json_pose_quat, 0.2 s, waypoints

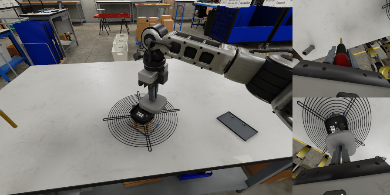R 495 -26 952, -1 -1 -100, 82 -57 0, 7. L 391 441 1045, 0 -1 -100, -45 -89 0, 35. Base. Head 0 40. Camera 125 0 1258, 77 0 -64, 0 -100 0
{"right": {"position": [0.495, -0.026, 0.952], "rotation": [0.003, 0.886, 0.464, -0.005], "gripper": 0.007}, "left": {"position": [0.391, 0.441, 1.045], "rotation": [0.003, 0.973, -0.230, 0.001], "gripper": 0.035}, "base": [0.000, 0.000, 0.000], "head": [0.000, 0.697]}

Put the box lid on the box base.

{"right": {"position": [0.511, 0.003, 0.946], "rotation": [0.003, 0.886, 0.464, -0.001], "gripper": 0.000}, "left": {"position": [0.391, 0.441, 1.046], "gripper": 0.025}, "head": [-0.002, 0.697]}
